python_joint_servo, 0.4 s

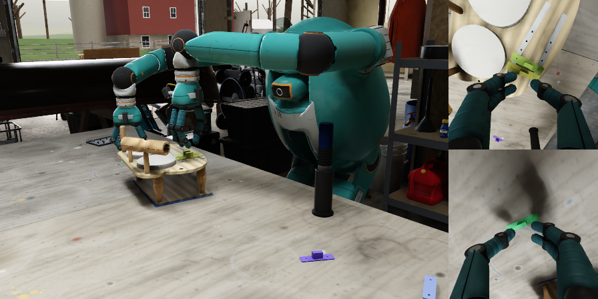R joints 88 70 -68 87 -93 81 72, 559 -312 39, 0 0 -100, -83 56 0, 26, tips 0 -22 146, 12 21 147, -12 21 147. L joints 107 40 -68 81 -91 95 -103, 554 48 138, 0 -1 -100, -97 -23 0, 22, tips 0 20 145, 12 -18 146, -12 -19 147. Torso joints 405. Base. Camera 1090 890 383, -59 -77 -26, -79 61 -3
right.servo_j([1.528, 1.218, -1.182, 1.515, -1.616, 1.417, 1.249])
right.gripper.move(0.026)
right.move_thumb(0.000, -0.022, 0.146)
right.move_index(0.012, 0.021, 0.147)
right.move_middle(-0.012, 0.021, 0.147)
left.servo_j([1.870, 0.705, -1.180, 1.415, -1.592, 1.651, -1.799])
left.gripper.move(0.022)
left.move_thumb(0.000, 0.020, 0.145)
left.move_index(0.012, -0.018, 0.146)
left.move_middle(-0.012, -0.019, 0.147)
torso.move(0.405)
base.move(0.000, 0.000, 0.000)

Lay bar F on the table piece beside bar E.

right.servo_j([1.503, 1.191, -1.192, 1.488, -1.632, 1.392, 1.241])
right.move_index(0.012, 0.021, 0.146)
left.move_thumb(0.000, 0.021, 0.145)
